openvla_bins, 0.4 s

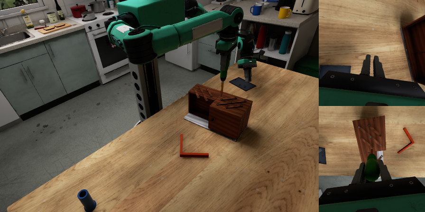R 289 -178 888, 10 78 61, -60 54 -59, 34. L 533 -157 1203, 9 100 4, -88 10 -46, 9. Base. Camera 1544, -10 -78 -61

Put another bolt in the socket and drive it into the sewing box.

128 128 128 128 128 128 1 141 123 157 167 92 114 22 128 128 128
